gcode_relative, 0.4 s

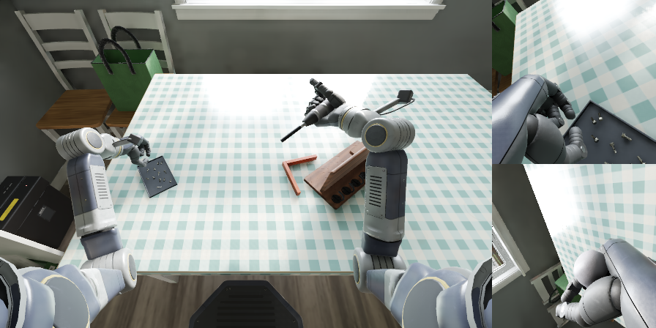R 605 -183 274, 76 59 27, 44 -16 -89, 2, tips 15 21 127, 20 32 115, 6 43 77, -10 38 75, -22 36 74. L 541 338 43, 0 -18 -98, -100 -7 1, 3, tips 18 -34 106, 18 -61 108, 7 -43 74, -10 -41 66, -21 -39 60. Base. Head 0 53. Camera 108 0 596, 60 0 -80, 0 -100 0

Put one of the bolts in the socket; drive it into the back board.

T1 G91 G1 X0.1 Y-0.3 Z-0.1 A0.0 B0.0 C0.0 S0.0
T1 M100 (index) -0.8 -0.4 0.4
T2 G91 G1 X-9.9 Y5.4 Z-1.0 A0.1 B1.0 C28.4 S3.6
